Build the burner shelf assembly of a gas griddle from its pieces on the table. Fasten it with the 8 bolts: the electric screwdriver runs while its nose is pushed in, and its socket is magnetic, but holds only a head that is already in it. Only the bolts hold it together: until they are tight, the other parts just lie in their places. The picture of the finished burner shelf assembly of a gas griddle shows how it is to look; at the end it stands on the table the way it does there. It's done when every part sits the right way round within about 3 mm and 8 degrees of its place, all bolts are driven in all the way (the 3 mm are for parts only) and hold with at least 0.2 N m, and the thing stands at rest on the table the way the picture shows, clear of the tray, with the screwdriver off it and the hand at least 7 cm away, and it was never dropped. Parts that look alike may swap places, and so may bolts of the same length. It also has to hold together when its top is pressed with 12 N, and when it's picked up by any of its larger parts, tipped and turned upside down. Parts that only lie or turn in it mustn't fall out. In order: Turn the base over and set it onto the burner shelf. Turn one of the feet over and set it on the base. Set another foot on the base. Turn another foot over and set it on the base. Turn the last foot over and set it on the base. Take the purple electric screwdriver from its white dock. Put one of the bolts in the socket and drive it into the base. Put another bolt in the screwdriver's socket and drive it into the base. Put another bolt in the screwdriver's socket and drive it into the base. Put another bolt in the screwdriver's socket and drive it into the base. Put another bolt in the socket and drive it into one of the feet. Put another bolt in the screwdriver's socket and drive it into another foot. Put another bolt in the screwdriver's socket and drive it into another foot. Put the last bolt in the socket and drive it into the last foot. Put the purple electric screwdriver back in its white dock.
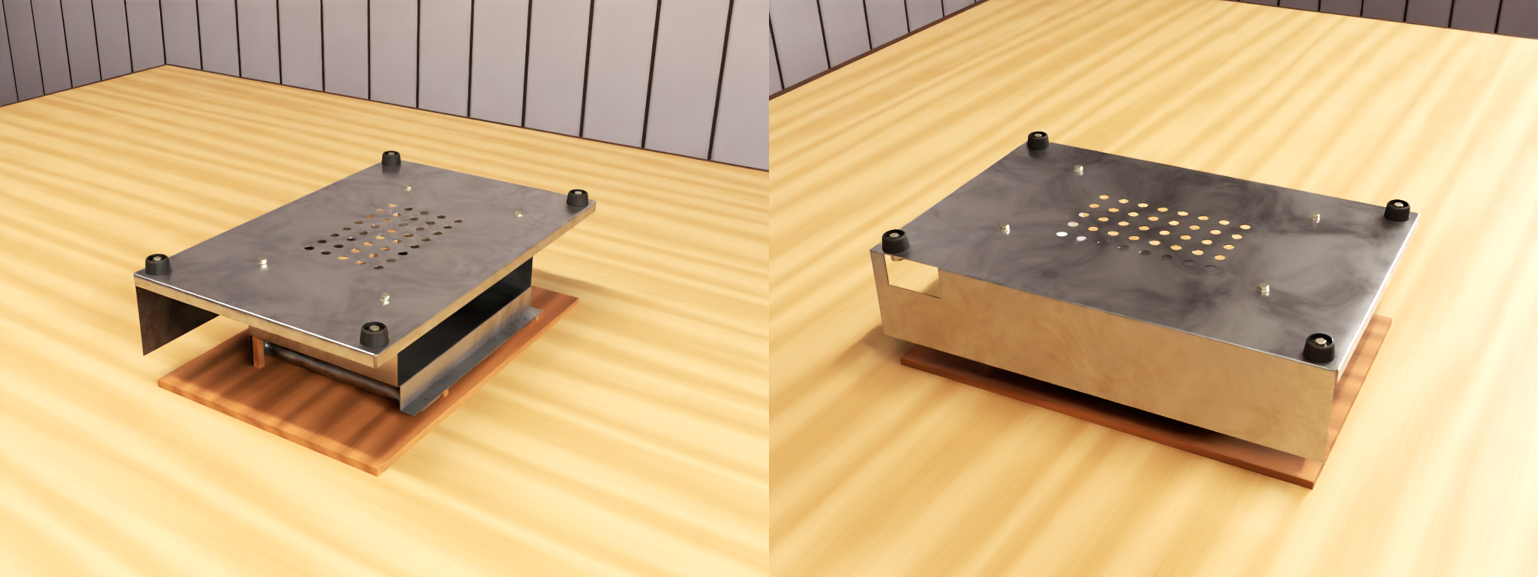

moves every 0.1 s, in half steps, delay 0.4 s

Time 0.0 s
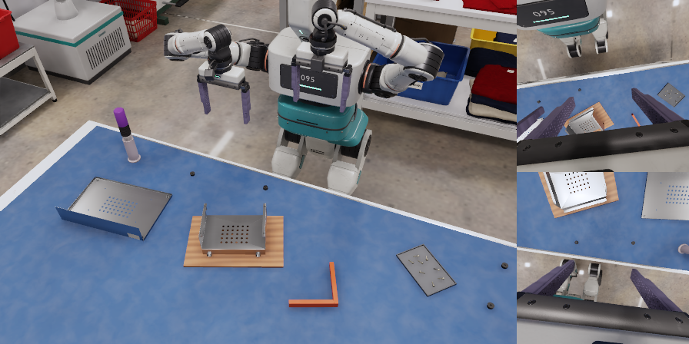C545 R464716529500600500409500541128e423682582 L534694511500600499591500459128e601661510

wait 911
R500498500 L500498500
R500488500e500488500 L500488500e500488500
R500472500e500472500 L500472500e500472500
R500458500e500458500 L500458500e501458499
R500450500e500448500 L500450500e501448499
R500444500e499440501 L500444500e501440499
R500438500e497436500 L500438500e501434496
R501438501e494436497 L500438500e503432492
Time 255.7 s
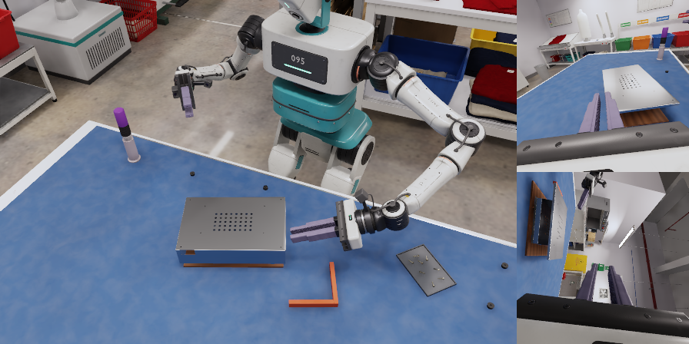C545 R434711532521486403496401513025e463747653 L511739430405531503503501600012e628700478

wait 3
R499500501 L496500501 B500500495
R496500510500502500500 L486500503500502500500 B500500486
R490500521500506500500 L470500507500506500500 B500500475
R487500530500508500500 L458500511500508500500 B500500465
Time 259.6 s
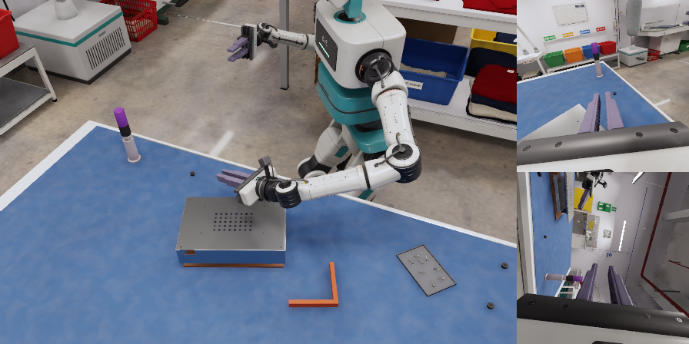C545 R465711614458486410505401513025e560747696 L465739487426532559563500578012e587697454

R500502520 L480502517500506500500 B480500512
R498502521500504500500 L477504520500506500500 B492500506
R498502518500504500500 L477502520500504500500 B502500506
R499500507 L490502507 B509500515
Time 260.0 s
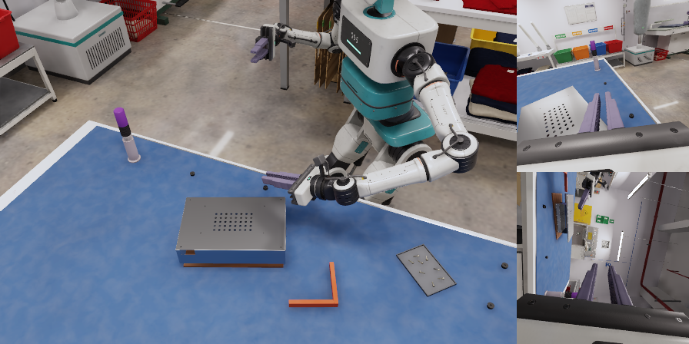C545 R486710611466486407504401514025e573747700 L496739484421531552555501583012e621698462

R497500486500498500500 L513502487500498500500 B514500528
R496500467500492500500 L530502470500492500500 B518501540
R497500460500490500500 L538500465500490500500 B523501550
R499500462501490499500 L541500468500492500500 B528501558
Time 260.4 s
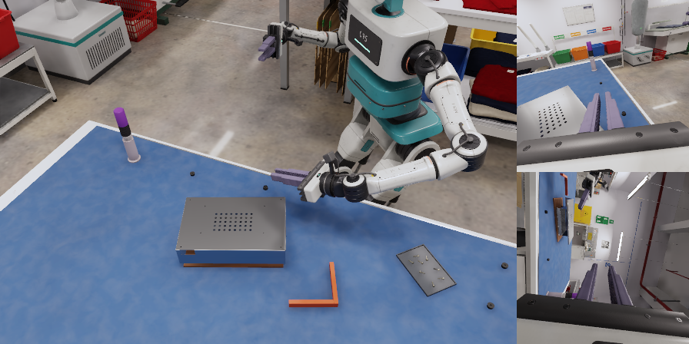C545 R490711614466486407504401513025e579747701 L500739487421531553556501583012e625700464

R502502467501492499500 L538500476501492499500 B531502565
R503502472500494500500 L533500482501494499500 B534503571
R506500475500494500500 L528500486500494500500 B535503574
R504500482e487506487 L520502489 B536502575
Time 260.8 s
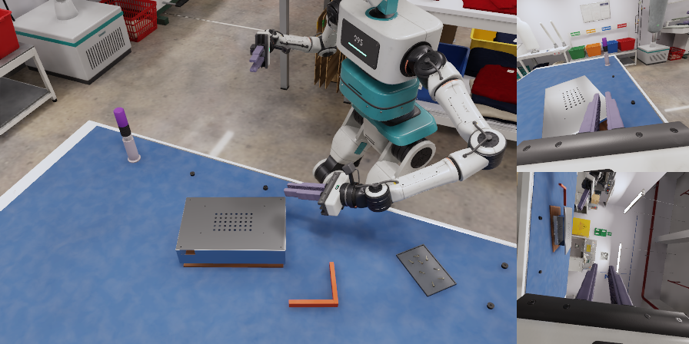C545 R482710591481486403502401514025e556747692 L512739467414531539542501591012e639697464

L511500497 B536502575
B535502572
R500500503 L496500501 B532502567
R496500510500502500500 L484500501500502500500 B529502561
